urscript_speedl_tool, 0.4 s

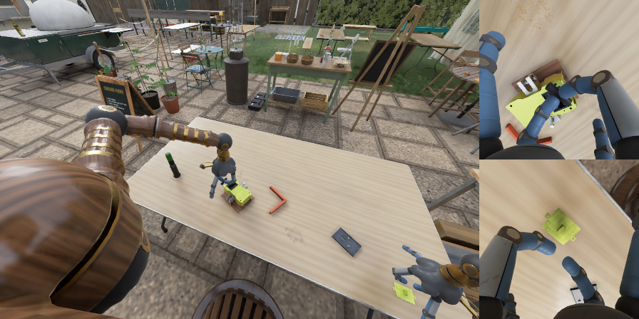R 685 824 92, 0 100 0, -89 0 46, 22, tips 0 -21 163, 147 0 157, 0 21 163, -146 0 157. L -92 755 554, -6 100 -6, -87 -2 50, 7, tips 0 13 163, 115 0 177, 0 -13 163, -115 0 177. Base. Head 23 46. Camera 1639, 0 72 70, 100 0 0

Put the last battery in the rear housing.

speedl(in_tool([0.000, -0.001, 0.000, 0.00, 0.00, 0.00]), a=5) # right
rq_move(226) # right
set_thumb([0.000, 0.000, 0.000]) # right
set_index([0.000, 0.000, 0.000]) # right
set_middle([0.000, 0.000, 0.000]) # right
set_ring([0.000, 0.000, 0.000]) # right
speedl(in_tool([-0.061, -0.083, 0.056, 0.01, 0.02, 0.59]), a=5) # left
rq_move(255) # left
set_thumb([0.000, 0.000, 0.000]) # left
set_index([0.000, 0.000, 0.000]) # left
set_middle([0.000, 0.000, 0.000]) # left
set_ring([0.000, 0.000, 0.000]) # left
set_base([0.000, 0.000, 0.000])
set_head([0.00, 0.00])
